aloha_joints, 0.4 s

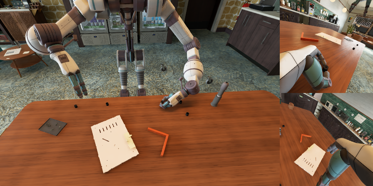R joints 45 55 -29 120 62 -77 13, 608 -248 1090, 0 1 -100, 85 52 1, 119, tips 21 -13 152, 30 130 154, 6 130 154. L joints 8 46 -21 94 103 -54 -22, 461 229 764, -37 -65 -67, -87 50 0, 14, tips 24 -33 133, 26 -80 135, 8 -54 93. Torso joints 555. Base. Camera 1112 38 1487, -73 3 -68, 5 100 -2
[0.145, 0.807, -0.367, 1.642, 1.796, -0.951, -0.390, 0.12, 0.024, -0.033, 0.133, 0.026, -0.080, 0.135, 0.008, -0.054, 0.093, 0.783, 0.965, -0.504, 2.102, 1.078, -1.340, 0.227, 1.00, 0.021, -0.013, 0.152, 0.030, 0.130, 0.154, 0.006, 0.130, 0.154, 0.555, 0.000, 0.000, 0.000]

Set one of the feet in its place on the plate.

[0.145, 0.807, -0.367, 1.642, 1.796, -0.951, -0.390, 0.04, 0.024, -0.038, 0.133, 0.027, -0.072, 0.135, 0.008, -0.054, 0.093, 0.783, 0.964, -0.504, 2.102, 1.078, -1.340, 0.227, 1.00, 0.021, -0.013, 0.152, 0.030, 0.130, 0.154, 0.006, 0.130, 0.155, 0.555, 0.000, 0.000, 0.000]
